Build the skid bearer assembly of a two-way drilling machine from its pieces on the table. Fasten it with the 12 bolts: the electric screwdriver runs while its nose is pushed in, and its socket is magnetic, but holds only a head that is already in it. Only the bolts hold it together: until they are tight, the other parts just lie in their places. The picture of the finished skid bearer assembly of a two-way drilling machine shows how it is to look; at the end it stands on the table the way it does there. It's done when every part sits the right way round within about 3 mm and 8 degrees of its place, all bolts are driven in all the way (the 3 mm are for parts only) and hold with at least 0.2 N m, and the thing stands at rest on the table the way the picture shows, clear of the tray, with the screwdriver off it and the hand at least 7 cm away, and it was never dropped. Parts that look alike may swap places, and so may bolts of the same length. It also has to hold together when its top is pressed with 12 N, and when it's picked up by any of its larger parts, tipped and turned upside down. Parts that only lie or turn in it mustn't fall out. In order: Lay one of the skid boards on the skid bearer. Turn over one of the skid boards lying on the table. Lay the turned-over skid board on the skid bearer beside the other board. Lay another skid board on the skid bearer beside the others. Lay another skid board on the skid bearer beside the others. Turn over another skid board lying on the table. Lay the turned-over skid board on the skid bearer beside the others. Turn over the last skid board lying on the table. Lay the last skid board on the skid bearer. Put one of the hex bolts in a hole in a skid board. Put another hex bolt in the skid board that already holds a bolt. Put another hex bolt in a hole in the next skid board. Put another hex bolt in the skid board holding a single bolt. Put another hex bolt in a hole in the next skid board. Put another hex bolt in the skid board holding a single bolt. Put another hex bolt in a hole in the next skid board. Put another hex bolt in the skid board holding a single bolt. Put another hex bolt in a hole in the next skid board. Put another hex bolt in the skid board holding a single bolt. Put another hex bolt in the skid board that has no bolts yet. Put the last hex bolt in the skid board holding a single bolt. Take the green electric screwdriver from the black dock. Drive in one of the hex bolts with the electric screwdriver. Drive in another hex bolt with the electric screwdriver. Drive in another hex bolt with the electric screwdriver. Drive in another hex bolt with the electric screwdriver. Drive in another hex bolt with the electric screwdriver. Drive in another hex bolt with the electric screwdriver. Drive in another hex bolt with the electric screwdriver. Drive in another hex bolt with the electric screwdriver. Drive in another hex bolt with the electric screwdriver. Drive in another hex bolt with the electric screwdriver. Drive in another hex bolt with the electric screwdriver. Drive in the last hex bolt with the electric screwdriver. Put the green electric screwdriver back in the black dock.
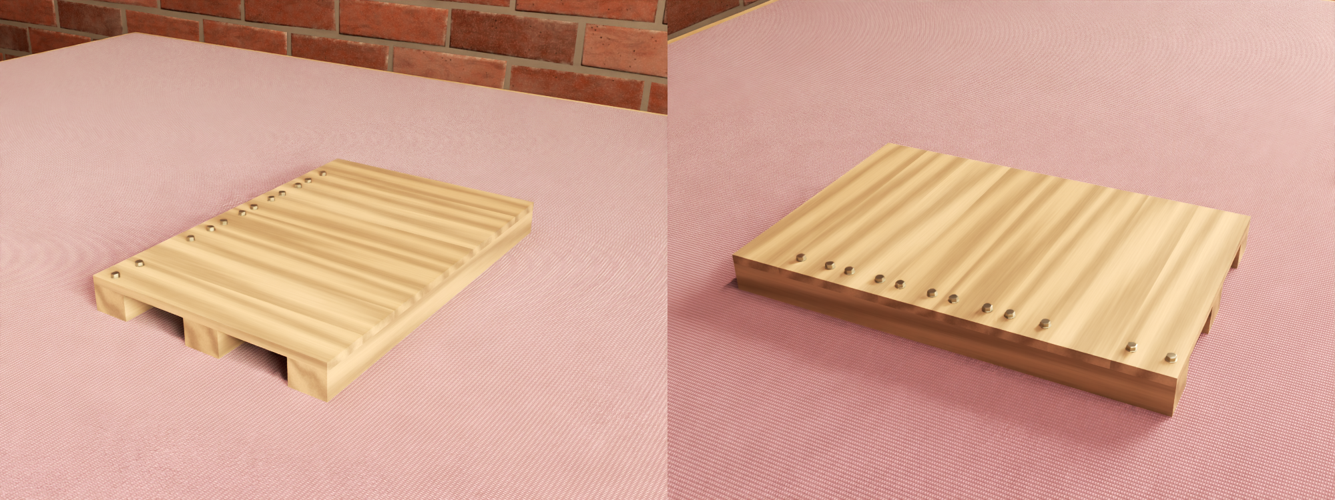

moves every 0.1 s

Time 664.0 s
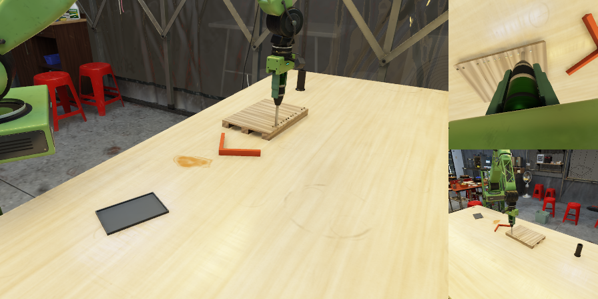C527 R548595530499600500440500420038e482441501

hold
hold
hold
hold
hold
